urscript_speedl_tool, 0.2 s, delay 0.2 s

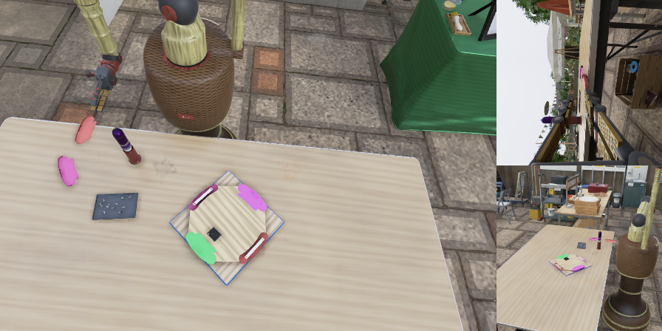R -589 932 735, -3 3 -100, -8 100 4, 24. Base. Camera 959, 7 89 45, 100 -8 0

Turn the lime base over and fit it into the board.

speedl(in_tool([-0.003, 0.037, 0.035, 0.00, 0.00, 0.00]), a=5)
rq_move(209)
set_base([0.000, 0.000, 0.00])
